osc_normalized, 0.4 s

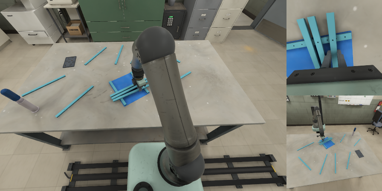R 519 167 27, 1 -2 -100, -89 -46 0, 16. Base. Camera 5 149 671, 57 -1 -82, -2 -100 0

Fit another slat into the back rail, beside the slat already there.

[0.001, -0.002, -0.031, 0.000, 0.000, 0.000, 0.99, 0.000, 0.000, 0.000]
